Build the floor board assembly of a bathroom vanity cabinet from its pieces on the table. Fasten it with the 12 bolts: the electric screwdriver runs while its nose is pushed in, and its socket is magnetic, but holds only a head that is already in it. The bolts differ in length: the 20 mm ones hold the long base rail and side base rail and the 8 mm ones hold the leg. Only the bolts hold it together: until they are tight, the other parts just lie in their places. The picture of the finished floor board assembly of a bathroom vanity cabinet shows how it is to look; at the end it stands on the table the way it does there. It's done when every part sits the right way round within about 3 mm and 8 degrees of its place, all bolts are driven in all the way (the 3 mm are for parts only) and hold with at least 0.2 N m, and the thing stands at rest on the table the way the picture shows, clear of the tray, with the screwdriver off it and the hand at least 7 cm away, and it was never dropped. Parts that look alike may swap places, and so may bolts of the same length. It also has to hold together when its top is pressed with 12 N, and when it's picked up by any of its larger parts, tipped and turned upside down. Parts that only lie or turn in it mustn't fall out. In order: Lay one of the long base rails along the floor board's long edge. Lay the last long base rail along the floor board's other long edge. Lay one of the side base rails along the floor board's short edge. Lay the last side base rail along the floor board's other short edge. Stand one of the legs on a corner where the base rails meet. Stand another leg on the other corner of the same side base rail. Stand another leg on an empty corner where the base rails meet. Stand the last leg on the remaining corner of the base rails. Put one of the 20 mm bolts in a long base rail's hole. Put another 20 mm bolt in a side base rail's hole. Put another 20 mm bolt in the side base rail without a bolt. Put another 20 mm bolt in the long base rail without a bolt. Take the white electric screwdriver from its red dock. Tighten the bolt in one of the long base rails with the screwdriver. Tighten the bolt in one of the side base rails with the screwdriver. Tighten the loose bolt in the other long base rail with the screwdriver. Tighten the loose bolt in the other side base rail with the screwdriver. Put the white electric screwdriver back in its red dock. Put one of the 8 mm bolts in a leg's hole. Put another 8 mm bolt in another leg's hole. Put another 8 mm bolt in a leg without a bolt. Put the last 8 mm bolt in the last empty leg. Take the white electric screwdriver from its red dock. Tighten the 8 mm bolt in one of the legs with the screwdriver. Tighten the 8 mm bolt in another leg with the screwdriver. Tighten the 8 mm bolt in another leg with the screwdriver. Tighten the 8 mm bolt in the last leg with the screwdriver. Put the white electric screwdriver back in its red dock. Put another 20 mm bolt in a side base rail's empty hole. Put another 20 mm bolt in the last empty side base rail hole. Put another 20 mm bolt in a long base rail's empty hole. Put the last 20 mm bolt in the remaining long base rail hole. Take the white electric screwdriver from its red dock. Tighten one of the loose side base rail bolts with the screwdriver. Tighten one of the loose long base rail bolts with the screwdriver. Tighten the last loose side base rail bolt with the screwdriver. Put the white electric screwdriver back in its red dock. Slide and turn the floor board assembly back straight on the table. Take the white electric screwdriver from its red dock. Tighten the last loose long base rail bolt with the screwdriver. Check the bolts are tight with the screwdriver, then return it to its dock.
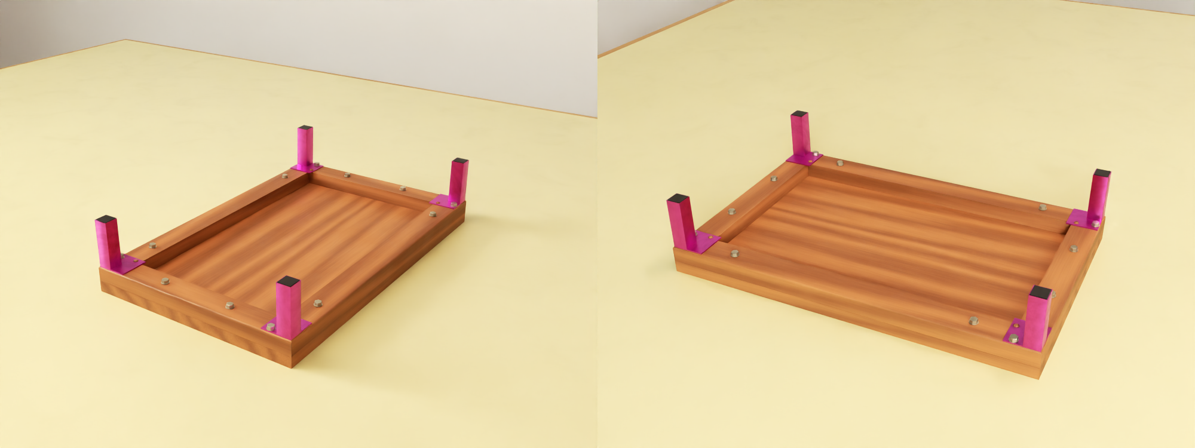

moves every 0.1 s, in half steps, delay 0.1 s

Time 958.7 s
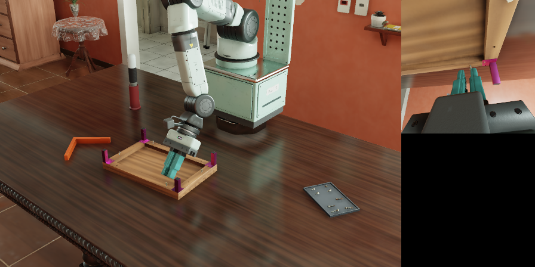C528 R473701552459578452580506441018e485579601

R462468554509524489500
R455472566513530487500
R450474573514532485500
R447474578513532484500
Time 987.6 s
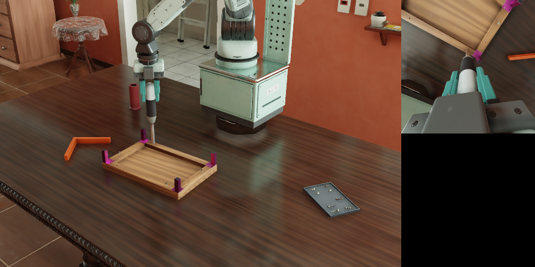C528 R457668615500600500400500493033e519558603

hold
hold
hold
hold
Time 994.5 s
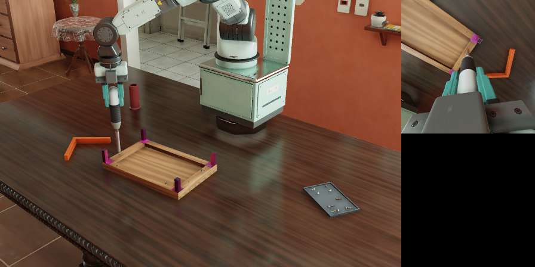C528 R431662593500600501401500485033e505570597

R500498500
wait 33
R499500502
R499502504
R501504510
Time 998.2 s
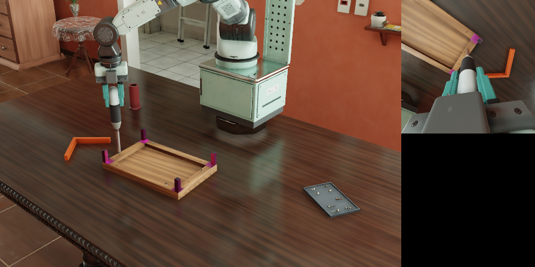C528 R431663593500600501401500485033e505570598

R500504512
R499502509
hold
hold
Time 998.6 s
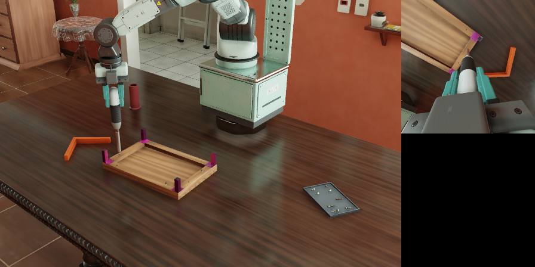C528 R431664595500600501401500485033e504570598

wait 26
R499498502
R501498503
R501498503
hold
hold
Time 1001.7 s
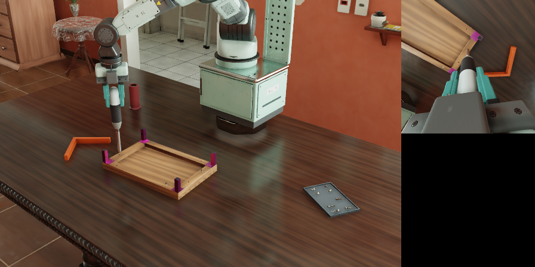C528 R431664596500600501401500485033e504570598

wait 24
R500502500
R500506500
R500508500
R500506500
R500506500
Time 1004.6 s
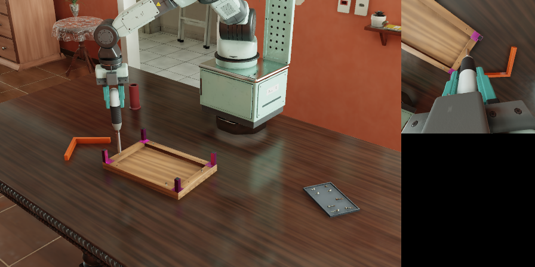C528 R431665595500600501401500485033e504570598

R500504500
R500506500
R500508500
hold
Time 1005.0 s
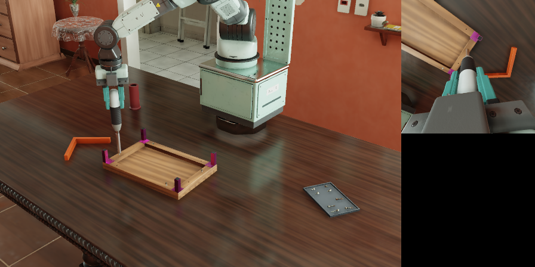C528 R431666595500600501401500485033e504570597

R502506501
R502508501
hold
hold
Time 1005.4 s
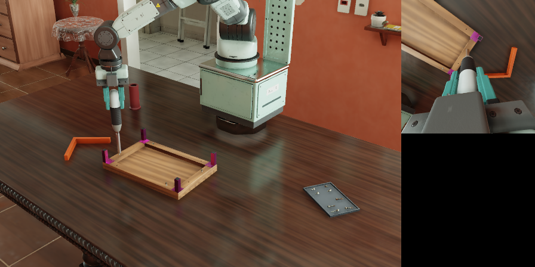C528 R431666595500600501401500485033e504571597

R500508500
hold
hold
R502508501
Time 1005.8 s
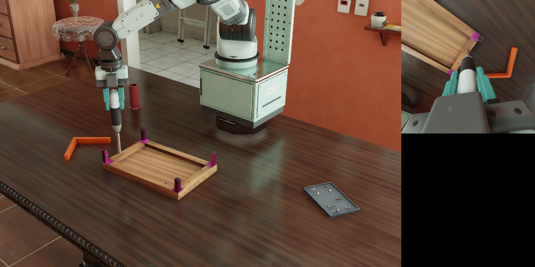C528 R431666595500600501401500485033e503571597

hold
hold
R500508500
hold
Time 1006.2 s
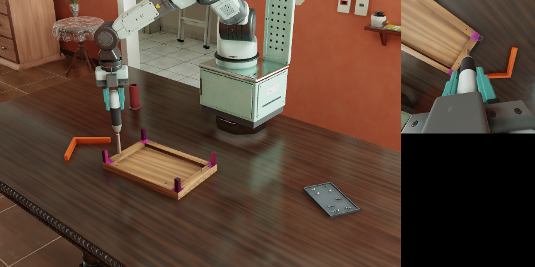C528 R431666595500600501401500485033e504571597

hold
R502508501
hold
R502508501
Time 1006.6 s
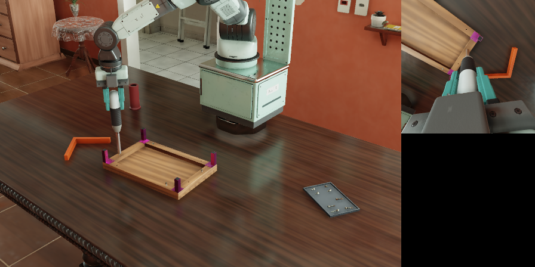C528 R431667595500600501401500485033e503571597

hold
R500510500
hold
R502508501
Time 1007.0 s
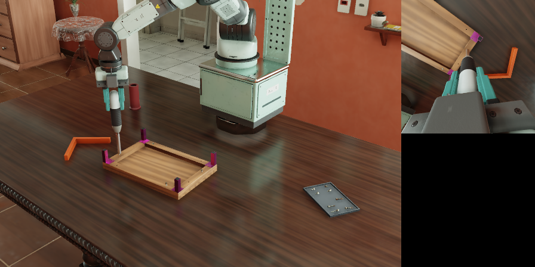C528 R431667595500600501401500485033e503571597

hold
hold
R500508500
hold
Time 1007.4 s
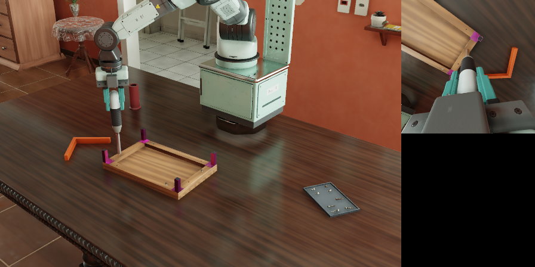C528 R431667596500600501401500485033e503571597

hold
R502510501
hold
hold
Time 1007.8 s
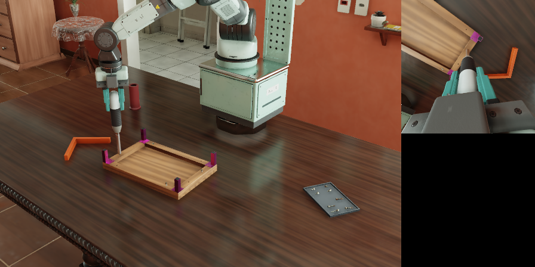C528 R431667595500600501401500485033e503571597

hold
hold
hold
hold
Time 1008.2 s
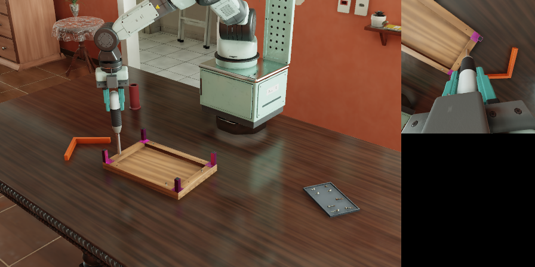C528 R431667595500600501401500485033e503571597

hold
hold
hold
R500510500
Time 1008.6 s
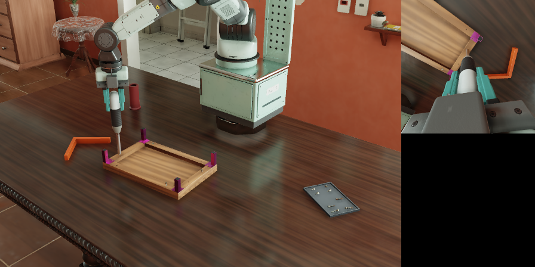C528 R431667595500600501401500485033e503571597

hold
R502508501
hold
hold
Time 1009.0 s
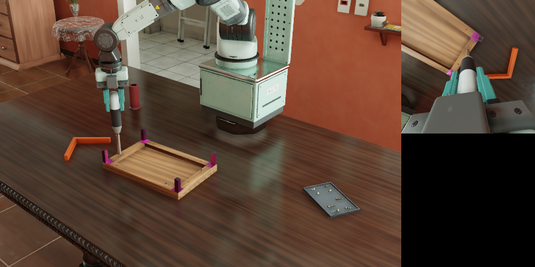C528 R431667595500600501401500485033e503571597

hold
R500508500
hold
R500510500
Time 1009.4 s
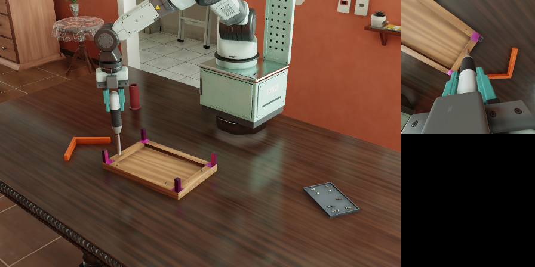C528 R431668595500600501401500485033e503571597

hold
R502508501
hold
hold
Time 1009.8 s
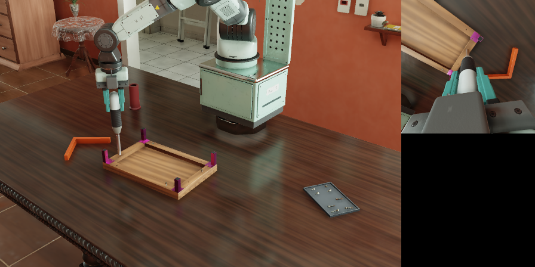C528 R431668595500600501401500485033e503572597

hold
hold
hold
R500508500
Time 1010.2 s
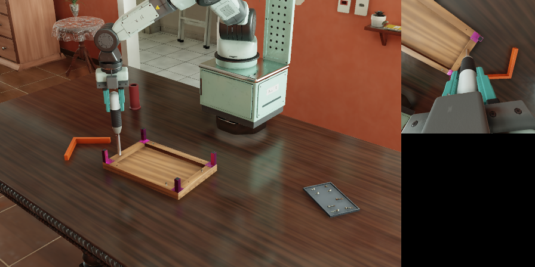C528 R431668595500600501401500485033e503571597

hold
R502510501
R502508501
hold
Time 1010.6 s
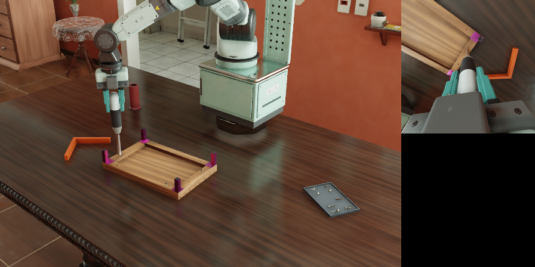C528 R431668595500600501401500485033e503572597

hold
hold
R502510501
hold
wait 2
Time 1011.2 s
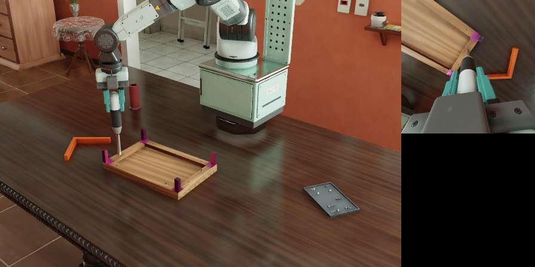C528 R431668596500600501401500485033e503572597

hold
Re503516488
R500508500
R501504498500494500500
R503490499500490500500
R503450499500490500500
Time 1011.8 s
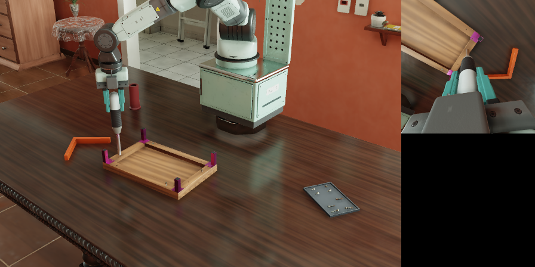C528 R431668595500600501401500484033e504573596

R506418499500492500500
R501420498
R500450500
R499480502
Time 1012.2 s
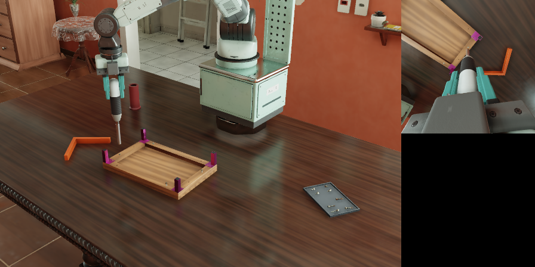C528 R432655595500600501402500478033e507566599

hold
hold
hold
hold
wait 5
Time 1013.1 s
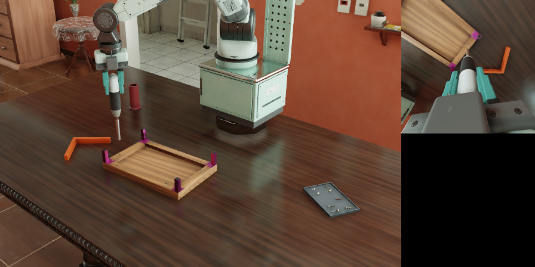C528 R432653596500600501402500478033e508565600

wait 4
R502498497
R508498488
R516498479
R529500466
R541504452
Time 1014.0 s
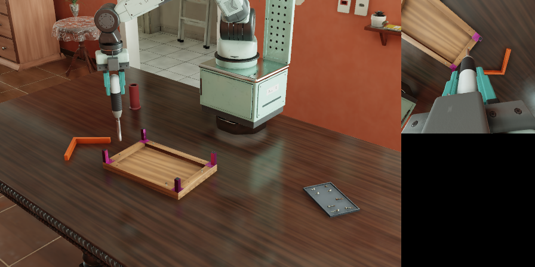C528 R433653593500600501402500478033e509565599

R553506437
R561506428
R563504426
R560504427
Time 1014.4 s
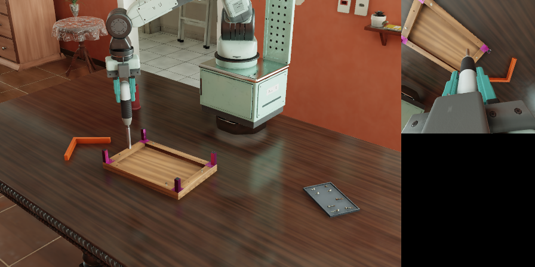C528 R444654581500600501402500478033e518567596

R564506425
R565506426
R564504427
R563504429
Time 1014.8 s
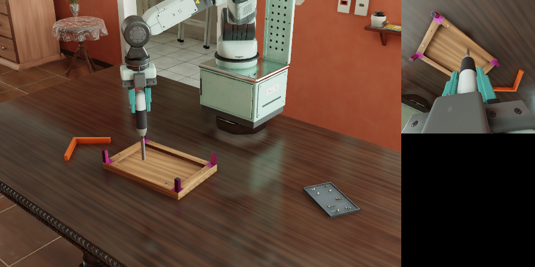C528 R457656566500600501402500478033e528569593

R559506431
R553510437
R541512448
R529518466
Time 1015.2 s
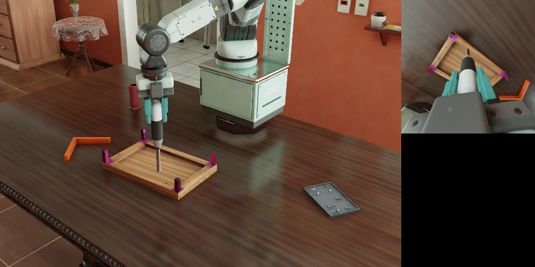C528 R469657551500600501402500478033e535574591

R519520479
R509518489
R502512497
R500506500
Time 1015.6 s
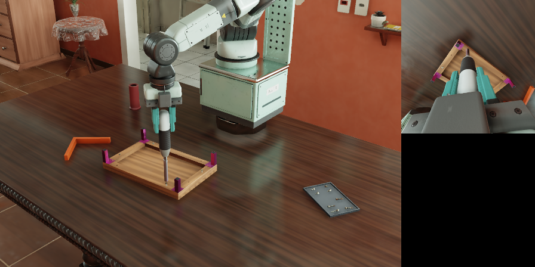C528 R473662546500600501402500478033e537577589

R500502500
R500500500
hold
hold
hold
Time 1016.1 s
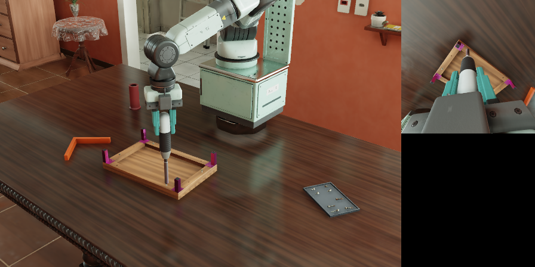C528 R473663546500600501402500478033e537578589

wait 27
R499498502
R498500506
R498502511
R500502512
R499500509
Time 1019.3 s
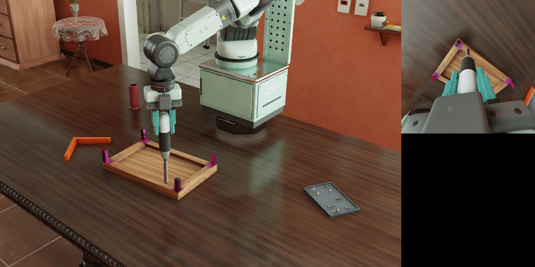C528 R473663547500600501402500478033e537577589

R500500507
hold
hold
hold
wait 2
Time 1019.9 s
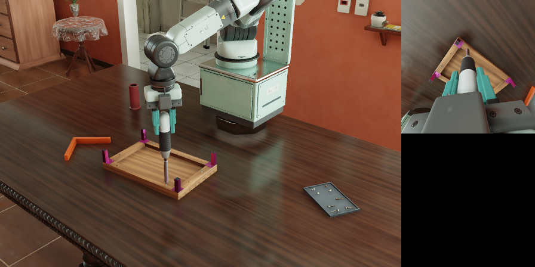C528 R473664549500600501402500478033e538577589

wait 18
R500502500
R500506500
R500506500
R498506499
R500506500
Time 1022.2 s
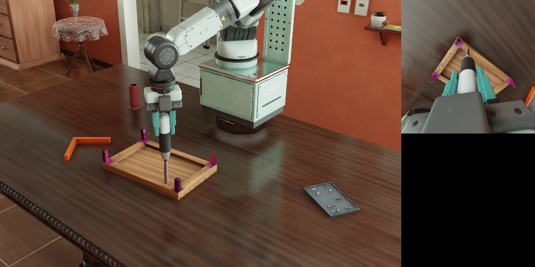C528 R473665549500600501402500478033e537577589

R500508500
hold
R501508498
hold
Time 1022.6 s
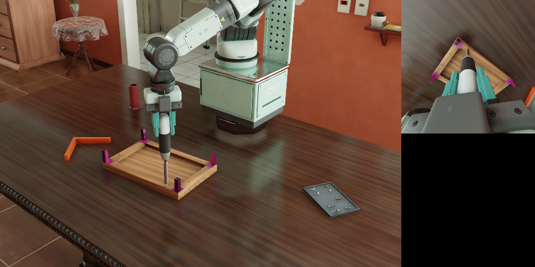C528 R473665549500600501402500478033e537578589

R501508498
R500508500
hold
R502508501
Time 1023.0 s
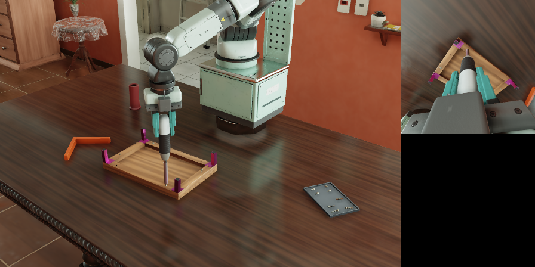C528 R473666548500600501402500478033e537578588

hold
R500508500
R501508498
hold
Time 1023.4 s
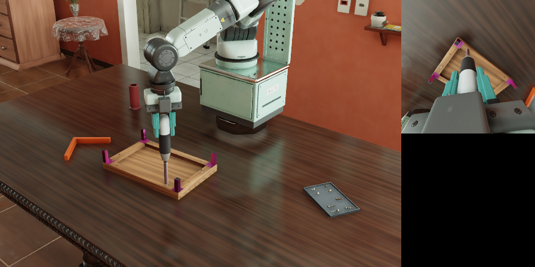C528 R473666549500600501402500478033e537578588

R501508498
R500508500
R500508500
R500510500
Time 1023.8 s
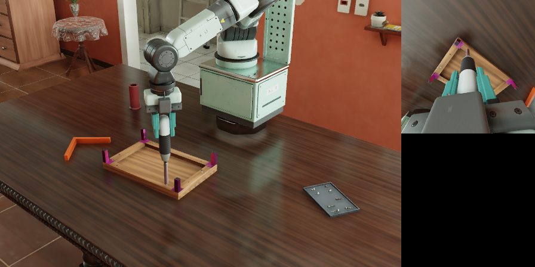C528 R473666548500600501402500478033e537578588

hold
hold
hold
hold
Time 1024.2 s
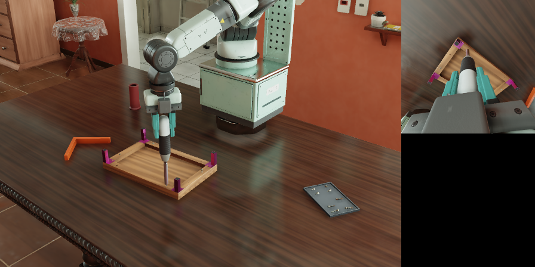C528 R473667549500600501402500478033e537578588

hold
R500510500
hold
hold
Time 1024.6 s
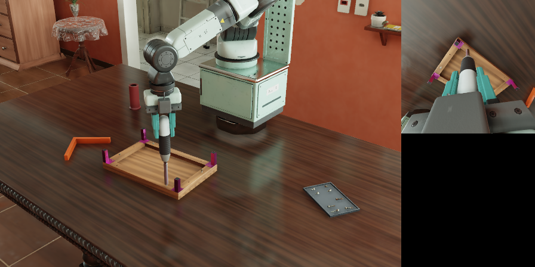C528 R473667549500600501402500478033e537578588

hold
hold
hold
R503510499
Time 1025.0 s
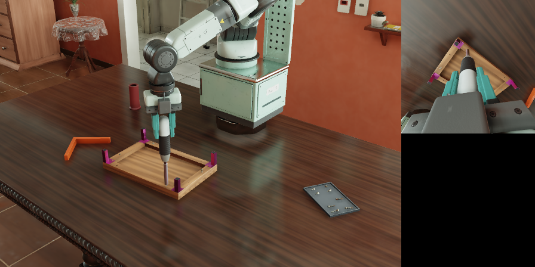C528 R473667549500600501402500478033e537578588

hold
hold
R500508500
hold
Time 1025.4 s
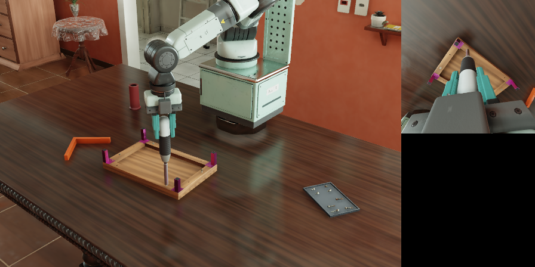C528 R473667549500600501402500478033e537579588

R500510500
hold
hold
hold
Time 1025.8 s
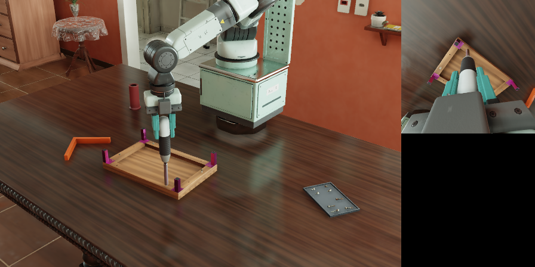C528 R473667549500600501402500478033e537579588

hold
hold
hold
hold
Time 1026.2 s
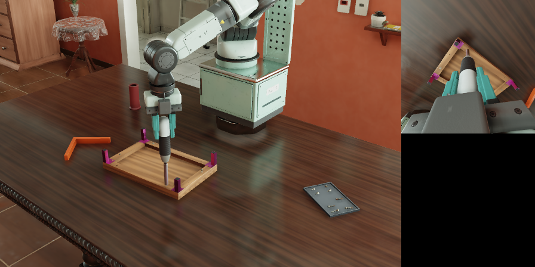C528 R473667549500600501402500478033e537579588

hold
hold
hold
R500510500
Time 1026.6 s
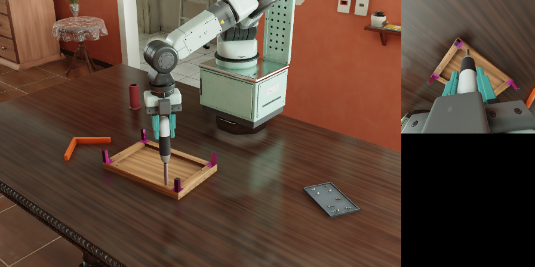C528 R473667549500600501402500478033e537579588

hold
hold
hold
hold
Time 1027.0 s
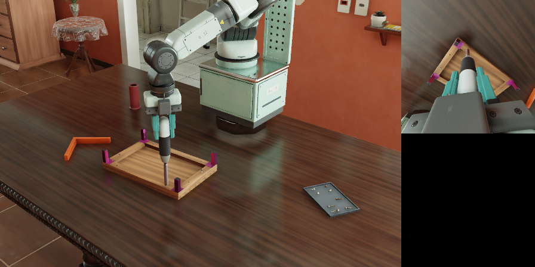C528 R473668549500600501402500478033e537579588

hold
hold
R503510499
hold
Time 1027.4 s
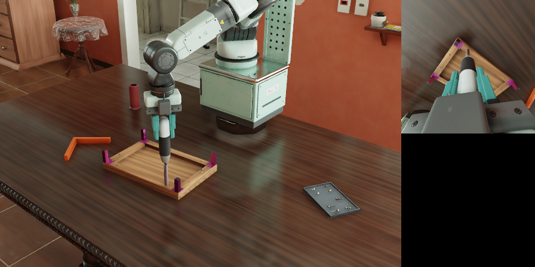C528 R473668549500600501402500478033e537579588

hold
R500508500
hold
hold
